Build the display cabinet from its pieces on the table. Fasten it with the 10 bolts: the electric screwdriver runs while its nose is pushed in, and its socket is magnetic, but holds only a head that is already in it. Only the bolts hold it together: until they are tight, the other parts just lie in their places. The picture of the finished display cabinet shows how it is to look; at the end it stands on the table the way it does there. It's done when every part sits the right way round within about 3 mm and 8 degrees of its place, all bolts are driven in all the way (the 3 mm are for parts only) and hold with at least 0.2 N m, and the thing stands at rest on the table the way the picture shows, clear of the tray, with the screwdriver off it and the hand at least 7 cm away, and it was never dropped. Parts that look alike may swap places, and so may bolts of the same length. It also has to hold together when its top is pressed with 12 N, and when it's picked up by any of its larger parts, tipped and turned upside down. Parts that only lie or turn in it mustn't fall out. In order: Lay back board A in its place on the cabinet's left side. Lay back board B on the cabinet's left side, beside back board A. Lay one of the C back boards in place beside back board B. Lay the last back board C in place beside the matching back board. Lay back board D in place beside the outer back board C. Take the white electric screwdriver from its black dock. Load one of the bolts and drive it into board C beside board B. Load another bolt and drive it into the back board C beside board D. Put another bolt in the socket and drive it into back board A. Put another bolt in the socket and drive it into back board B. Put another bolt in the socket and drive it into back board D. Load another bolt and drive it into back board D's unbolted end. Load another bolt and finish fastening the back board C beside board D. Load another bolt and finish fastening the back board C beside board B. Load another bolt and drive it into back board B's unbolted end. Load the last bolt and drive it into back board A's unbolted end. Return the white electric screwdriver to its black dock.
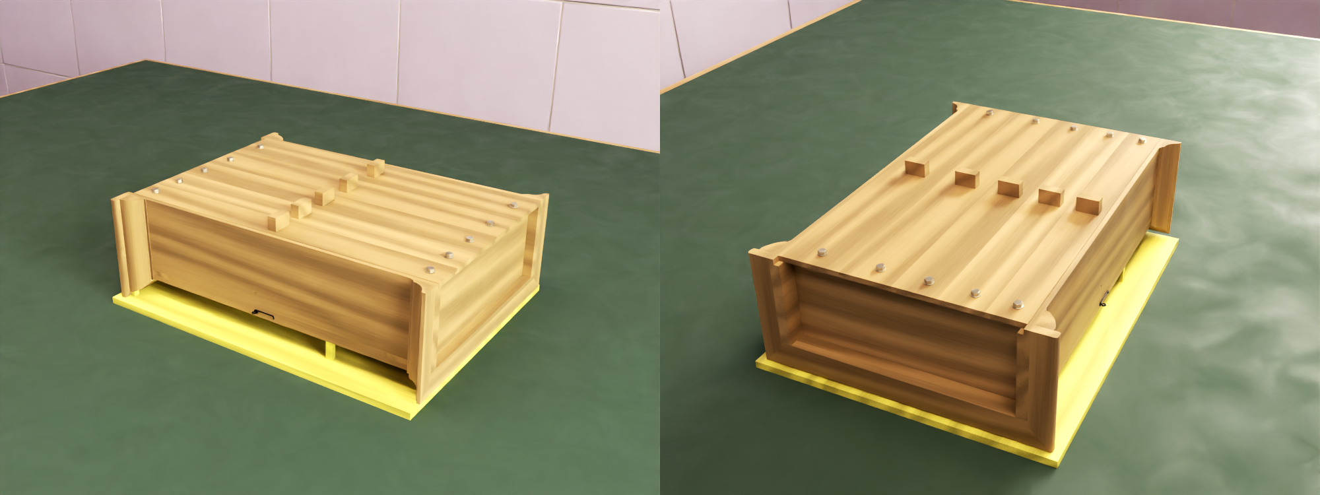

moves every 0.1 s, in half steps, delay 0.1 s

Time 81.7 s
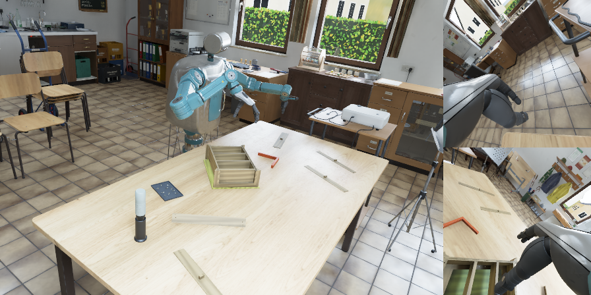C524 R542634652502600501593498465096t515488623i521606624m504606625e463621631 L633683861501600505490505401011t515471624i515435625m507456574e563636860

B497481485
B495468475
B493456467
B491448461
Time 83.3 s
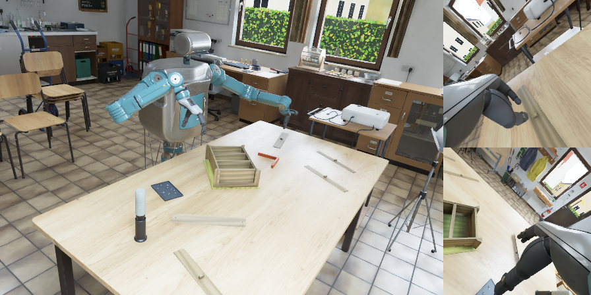C524 R479634598502600500581498441096t515488623i521606624m504606625e398621598 L623683775502600505464505407011t515471624i515435625m507456574e555636793

hold
hold
hold
hold
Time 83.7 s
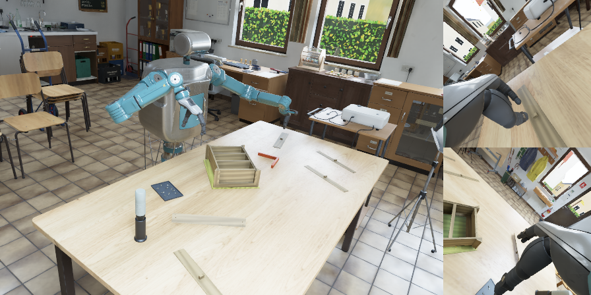C524 R479634598502600500581498441096t515488623i521606624m504606625e398621598 L623683775502600505464505407011t515471624i515435625m507456574e554636793

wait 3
L500506500
L500520500
L501538498
L502554501
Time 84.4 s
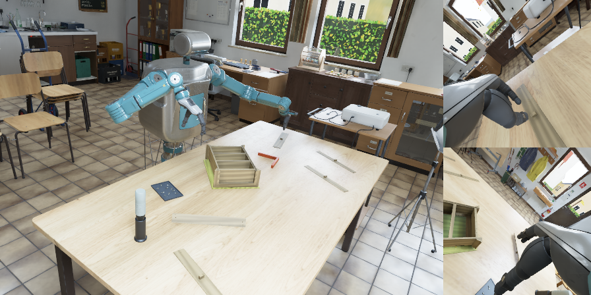C524 R479634598502600500581498441096t515488623i521606624m504606625e398621598 L623687775502600505464505407011t515471624i515435625m507456574e554638792

L501560503500498500500
L499546502
L497530501
L499514502501500498500
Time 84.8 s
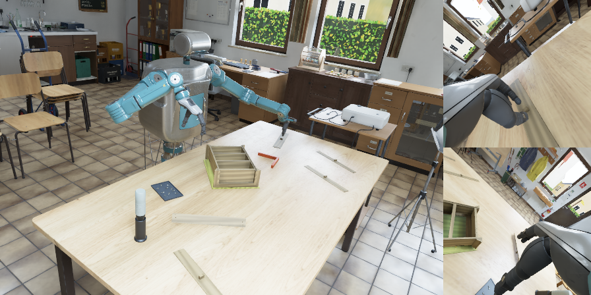C524 R479634598502600500581498441096t515488623i521606624m504606625e398621598 L623697776502600505465505406011t515471624i515435625m507456574e553642790

hold
L500500500
hold
hold
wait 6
